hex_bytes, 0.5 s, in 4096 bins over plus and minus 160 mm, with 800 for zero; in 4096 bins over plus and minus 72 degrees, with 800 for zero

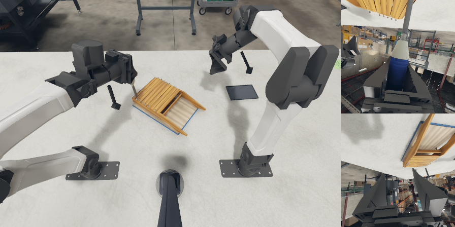R 188 455 540, -62 76 18, -27 1 -96, 70. L -153 416 460, 41 36 84, -90 -1 44, 37. Camera 1392, 0 84 55, 100 0 0

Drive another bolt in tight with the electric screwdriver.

80080080080080080010E8A17177D385D82781BA3A
